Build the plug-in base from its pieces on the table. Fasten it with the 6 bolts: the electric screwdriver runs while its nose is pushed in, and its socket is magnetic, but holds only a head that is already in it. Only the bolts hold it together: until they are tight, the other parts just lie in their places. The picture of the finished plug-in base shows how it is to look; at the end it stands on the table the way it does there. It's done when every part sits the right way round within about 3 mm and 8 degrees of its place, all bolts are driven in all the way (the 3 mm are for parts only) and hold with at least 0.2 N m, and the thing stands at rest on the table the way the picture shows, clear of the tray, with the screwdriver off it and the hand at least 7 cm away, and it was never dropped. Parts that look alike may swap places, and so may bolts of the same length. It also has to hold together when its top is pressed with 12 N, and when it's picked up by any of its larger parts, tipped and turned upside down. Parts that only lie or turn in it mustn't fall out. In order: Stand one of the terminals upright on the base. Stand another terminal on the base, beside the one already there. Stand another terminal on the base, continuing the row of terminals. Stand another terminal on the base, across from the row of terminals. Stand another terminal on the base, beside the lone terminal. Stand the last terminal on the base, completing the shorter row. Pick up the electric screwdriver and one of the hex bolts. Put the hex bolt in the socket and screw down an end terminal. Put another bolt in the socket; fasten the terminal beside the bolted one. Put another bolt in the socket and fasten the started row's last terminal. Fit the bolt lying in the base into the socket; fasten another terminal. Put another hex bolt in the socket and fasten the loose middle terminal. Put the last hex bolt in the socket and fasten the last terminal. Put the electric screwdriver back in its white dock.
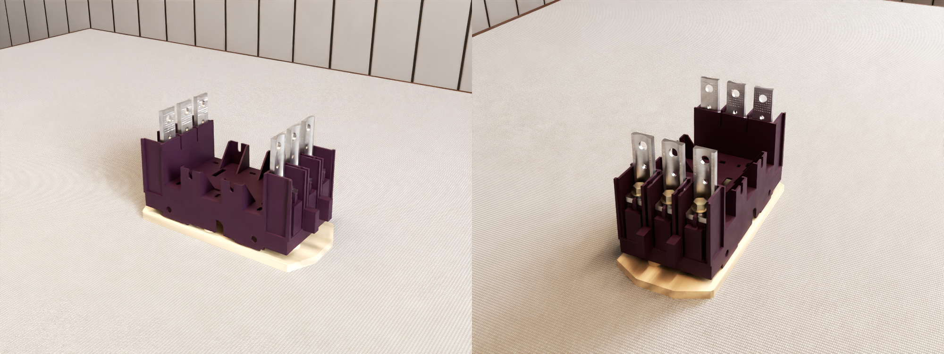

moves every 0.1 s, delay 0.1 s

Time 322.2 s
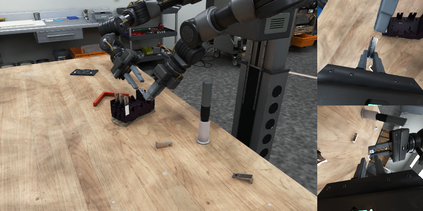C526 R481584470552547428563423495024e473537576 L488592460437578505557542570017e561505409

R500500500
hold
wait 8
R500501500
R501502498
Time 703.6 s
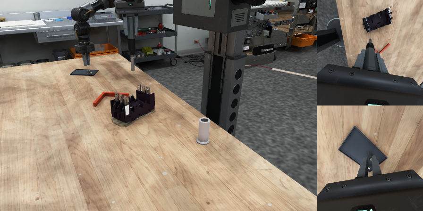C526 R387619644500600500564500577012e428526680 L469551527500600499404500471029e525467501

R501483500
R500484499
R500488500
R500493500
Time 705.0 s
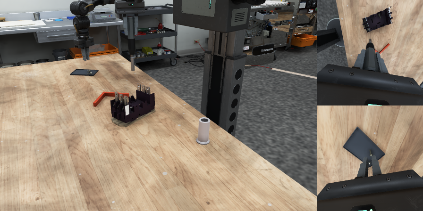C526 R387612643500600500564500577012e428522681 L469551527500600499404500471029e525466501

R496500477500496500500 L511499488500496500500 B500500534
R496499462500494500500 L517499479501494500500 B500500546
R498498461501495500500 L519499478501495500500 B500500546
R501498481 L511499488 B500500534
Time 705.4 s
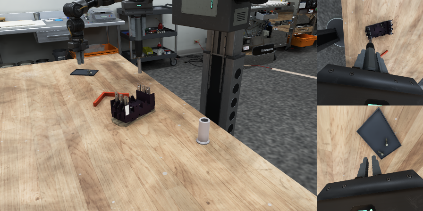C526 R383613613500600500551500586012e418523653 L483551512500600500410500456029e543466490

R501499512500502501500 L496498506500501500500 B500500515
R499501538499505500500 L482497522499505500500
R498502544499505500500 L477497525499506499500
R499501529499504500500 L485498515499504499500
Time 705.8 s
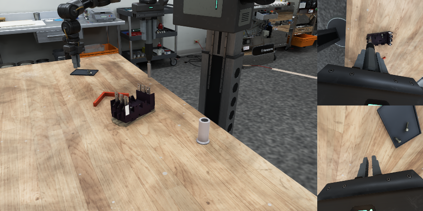C526 R383612611500600500550500587012e418522657 L485551511500600500411500455029e542467494

R502499510 L495499502
hold
L503499497
hold
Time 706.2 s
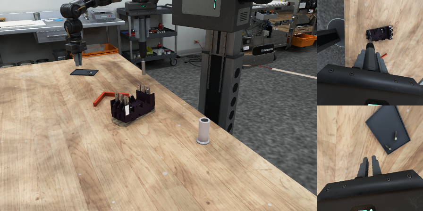C526 R384612615500600500552500585012e419522660 L482552512501600500410500457029e540467496

hold
R499501502
hold
hold
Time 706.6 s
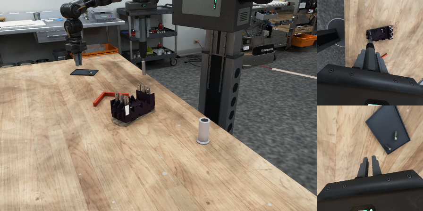C526 R383613616500600500552500585012e419522660 L482551514501600499410500457029e540467496

hold
hold
hold
R500500500
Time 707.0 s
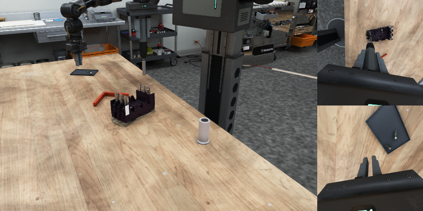C526 R384612616500600500552500585012e419522660 L482551513501600500410500457029e540467496

hold
hold
hold
hold
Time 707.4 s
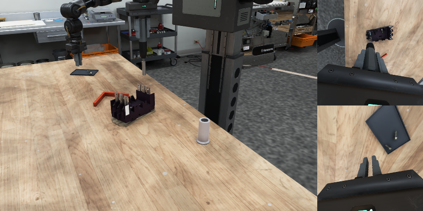C526 R384612616500600500552500585012e419522660 L482551513501600500410500457029e540467496

hold
hold
hold
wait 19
R502499498500499500500 L502498500
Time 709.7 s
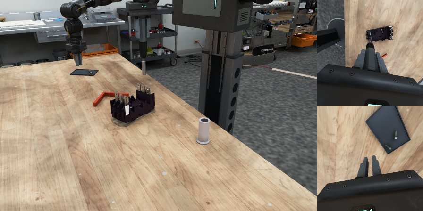C526 R384612616500600500552500585012e419522660 L482551513501600500410500457029e540467496

R504499495500496500500 L505497499
R507498489500492500500 L510494498e510489497
R512497483500488500500 L517491496
R518497476500483500500 L525487494e522484489
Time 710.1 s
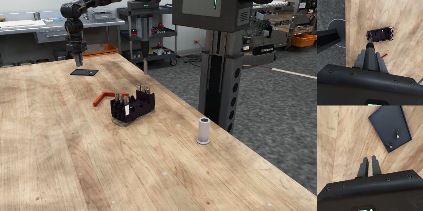C526 R386612612500600500542500591012e418522658 L486550512500600499410500457029e544464494

R523497470500477500500 L531484493
R525497465500474500500e495495479 L535482491
R527496462500472500500 L537481491
R527495461500471500500e495490471 L538480491
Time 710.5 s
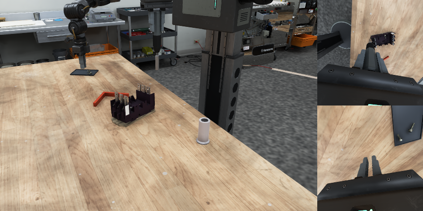C526 R396611597500600500507500600012e416521650 L500543509500600499410500457029e557458487

R529496461500471500500 L538481491
R528495462500472500500e497493468 L534483492
R528495463500472500500e498490466 L528486493e528490492
R526495462500471500500 L521488495
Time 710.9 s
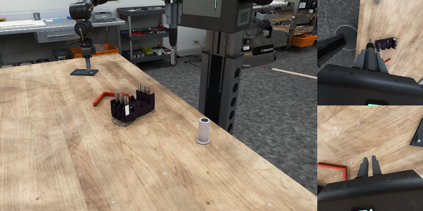C526 R408609581499600500465500594012e415517636 L514536505500600500410500457029e571453482

R527496462500471500500 L514492497
R527497463500471499500e503495462 L508496499
R527496462500472499500 L503497499
R527495461500472500500
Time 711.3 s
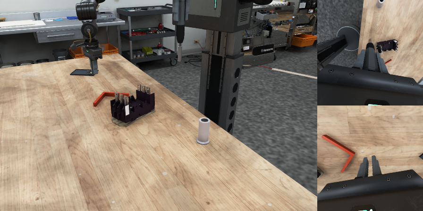C526 R419607565500600500429500571012e416515620 L518534504501600500410500457029e575452481

R528496460500471500500
R528496461500471500500
R527496461500472500500
R527496461499472500500
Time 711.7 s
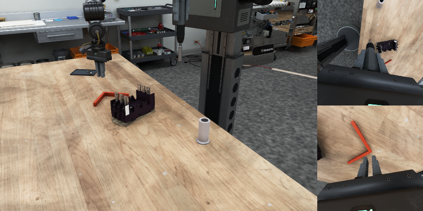C526 R431606548500600501406499535012e421513602 L518534504501600500410500457029e575452481

R527496462499472500500
R527496462500472500500
R528496462500472500500
R529496462500471500500
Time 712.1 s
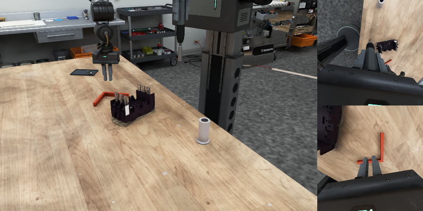C526 R443604531500600500400500494012e430512585 L518534504501600500410500457029e575452481

R528495462500471500500
R528494462500472500500
R528494462499472500500
R528496462499472500500
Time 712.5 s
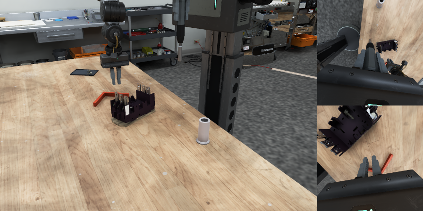C526 R455602515500600500412500453012e443509569 L518534504501600500410500457029e575452481

R527497463500472500500
R525500466500473500500
R521505470500477500500
R517510476499482500500
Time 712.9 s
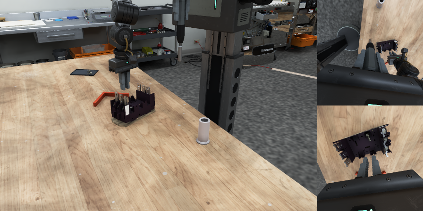C526 R465602500500600501436501423012e459509556 L518534504501600500410500457029e575452481

R512512484499488500500
R507512490499492500500
R503512496
R501509499
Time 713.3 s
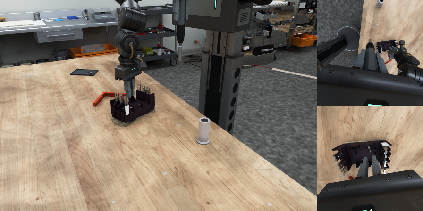C526 R469607495500600500447500415012e466513552 L518534504501600500410500457029e575452481

R501505500500500500500
hold
hold
hold
hold
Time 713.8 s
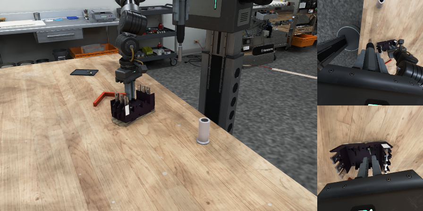C526 R469609495500600500447500415012e467514552 L518534504501600500410500457029e575452481

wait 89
R500501500
R500502500500501500500
R500504500
R500505500500501500500
R500505500500501500500
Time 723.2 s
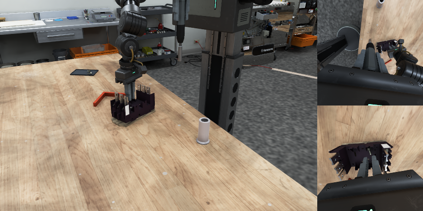C526 R469610494500600500446500416012e468516551 L518534504501600500410500457029e575452481

R500505500500502500500
R500505500
R500506500500501500500
R500506500500501500500
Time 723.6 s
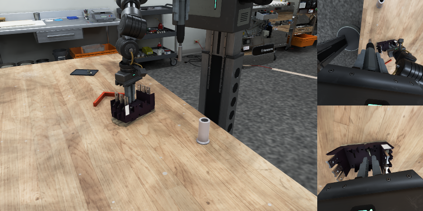C526 R469612494500600500444500417012e469518551 L518534504501600500410500457029e575452481

R500506500
R501505499500501501500
R501505499
R501505500500501500500
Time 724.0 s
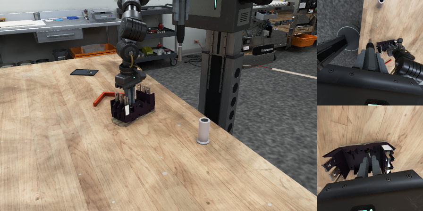C526 R469615494500600500443500418012e471520550 L518534504501600500410500457029e575452481

R500506501
R500506501
R499506500
R499505500
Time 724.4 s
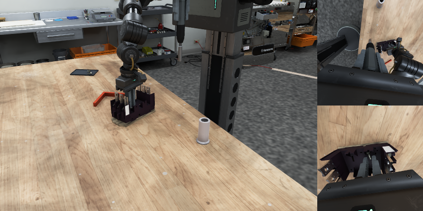C526 R469618494500600500443500418012e471522550 L518534504501600500410500457029e575452481

R500505500
R501504501
R500502501
R500501500
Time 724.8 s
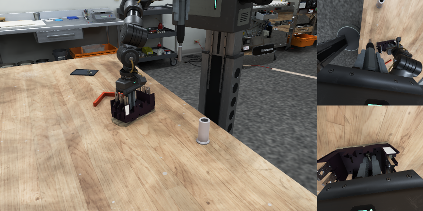C526 R469620494500600501443500418012e472523550 L518534504501600500410500457029e575452481

hold
hold
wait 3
R500500500500500500488
hold
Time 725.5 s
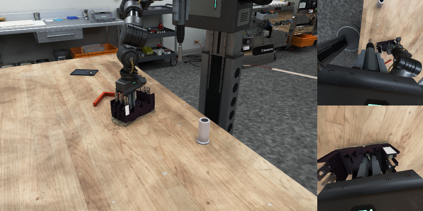C526 R469620494500600500442500418012e472523550 L518534504501600500410500457029e575452481

hold
hold
hold
hold
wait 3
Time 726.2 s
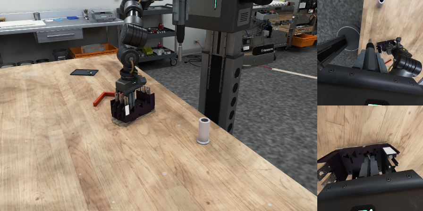C526 R469620494500600500442500418005e472523550 L518534504501600500410500457029e575452481

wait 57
L499499501
R500497501 L496500501
R500493501 L492501501
R500487500 L486502501
R501482500 L479504502
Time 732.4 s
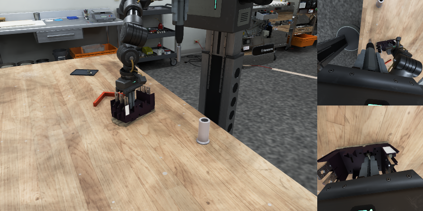C526 R469618494500600500442500418005e471521550 L516535504501600500410500457029e572452482

R501477501498500498500 L471506502
R501476502496501495500 L466508503
R502477504492501491500 L463509503e469506515
R506479507489501487500 L462509503500500501500
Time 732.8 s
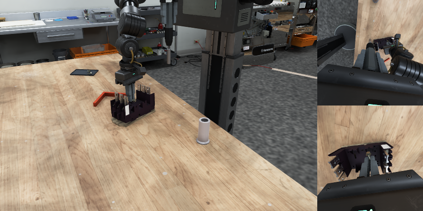C526 R470608494504600496442499419005e460513556 L503538505501600500410501457029e559455487

R509482509486502483500 L467507502
R511486510484502480500 L474506502
R512488511482502478500 L482503501
R512488511481502476500 L489502501
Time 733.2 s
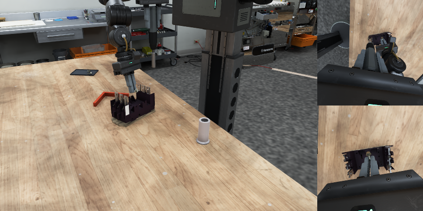C526 R473601498527593475439497421005e438517575 L490541506500600500410500457029e550459492

R511487511481502476500 L495500501
R511486512481502476500
R511486513481502476500 L500498500
R511487513481502475500
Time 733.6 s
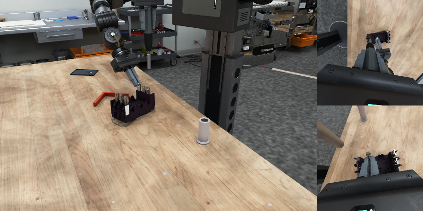C526 R478596503554569452436497423005e426531598 L488542506500600500410500457029e548459493

R511487512482502477500
R511489510483501479500
R512492506486501482500
R513495501489501486500
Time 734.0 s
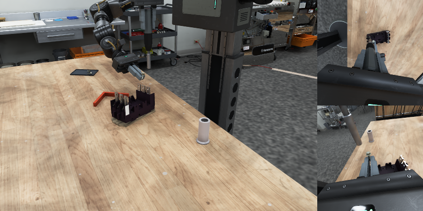C526 R482590507569535437433499425005e426546613 L488542506500600500410500457029e548459493

R514498496493500491500
R513500493496500495500
R510502493498500498500
R507503495
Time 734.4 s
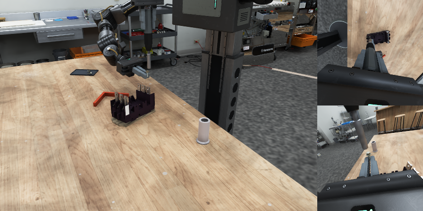C526 R487589505572521434433500426005e429553612 L488542506500600500410500457029e548459493

R504501498
R502500500
hold
hold
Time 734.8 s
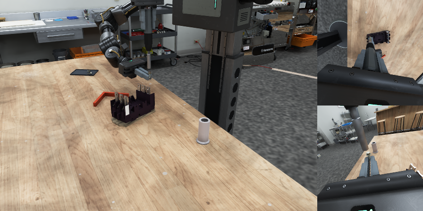C526 R489590504572521434433500426005e429553611 L488542506500600500410500457029e548459493

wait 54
R501500499500501500500 L501499500
R503500498500502500500 L503499498
R506499496500504500500 L506499496
R509499493499506499500 L509498493
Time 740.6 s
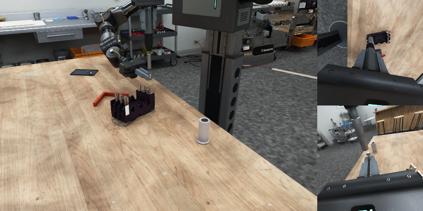C526 R490590503570520432431500428005e430554611 L489542505500600500410500457029e549459492

R512500490499509499500 L511498491
R514500488498511499500 L513498488
R514499488498511499500 L514498487
R512499489498510498500 L513498488
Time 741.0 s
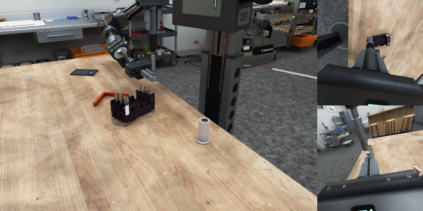C526 R495590499560518422421499438005e434560611 L494542500500600500410500457029e554459488

R509498492498508498500 L510498492
R506499495498506499500 L507498495e506496498
R503499497
R502500499 L501499500
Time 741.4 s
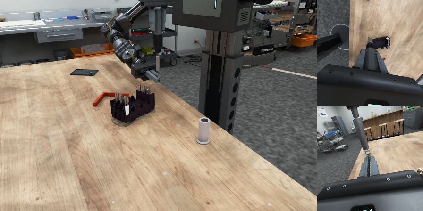C526 R498589496554515417416499446005e437565611 L497541498500600500410500457029e557458486

hold
hold
hold
hold
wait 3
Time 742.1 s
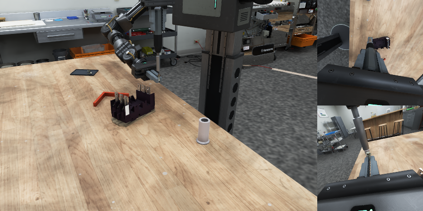C526 R498590496554515417416499445005e437565611 L497542498500600500410500457029e557458486

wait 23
L501499499
L503501497
L503503495
L503504496
L501505499
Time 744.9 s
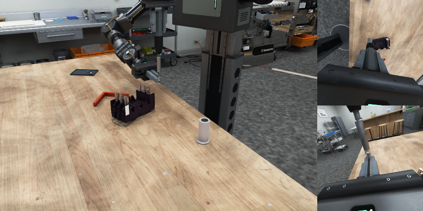C526 R498590496554515417416499445005e437565611 L498543496500600500410500457029e558459485

R500499501 L501505501
L500506501
L500507500
L501507500
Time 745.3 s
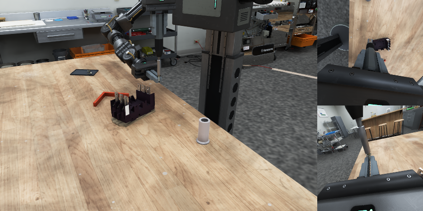C526 R498590496554516417416500446005e437565611 L498546496500600500410500457029e558460484

L501505500
hold
hold
hold
